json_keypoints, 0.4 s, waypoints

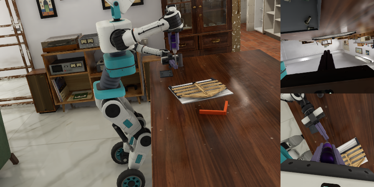R 429 -32 227, 0 1 -100, 74 -67 0, 35. L 431 -18 90, -3 -99 -13, 100 -3 0, 1. Base. Camera -128 -1794 663, 14 92 -37, 97 -20 -13
{"right": {"points": [428.6, -33.2, 347.4, 408.4, -13.7, 227.5, 449.5, -50.5, 227.3]}, "left": {"points": [435.4, 101.1, 105.5, 442.1, -18.3, 90.3, 420.9, -17.5, 90.3]}, "base": [0.0, 0.0, 0.000]}

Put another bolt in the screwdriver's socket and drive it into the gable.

{"right": {"points": [429.9, -29.8, 348.9, 420.2, -29.6, 228.9, 440.5, -31.2, 229.0]}, "left": {"points": [435.1, 101.0, 105.4, 441.1, -18.3, 90.1, 420.9, -17.6, 90.0]}}
